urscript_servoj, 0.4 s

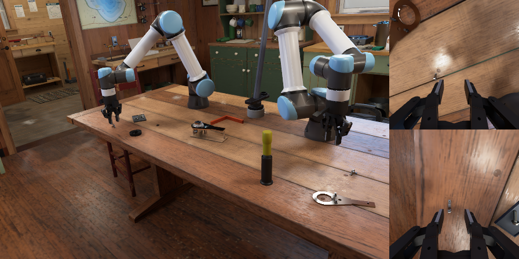R joints -28 23 109 132 90 53, 615 -563 52, 0 0 -100, -99 -15 0, 41. L joints -54 -20 137 117 90 -77, 346 588 141, 0 -1 -100, -38 -92 1, 40. Camera 1416 995 641, -63 -68 -38, -71 70 -8
servoj([-0.4897, 0.4015, 1.9025, 2.3043, 1.5675, 0.9319]) # right
rq_move(134) # right
servoj([-0.9495, -0.3484, 2.3977, 2.0422, 1.5656, -1.3421]) # left
rq_move(134) # left

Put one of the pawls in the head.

servoj([-0.4894, 0.4006, 1.9046, 2.3066, 1.5678, 0.9316]) # right
servoj([-1.0841, -0.2066, 2.3983, 2.1851, 1.5748, -1.5261]) # left
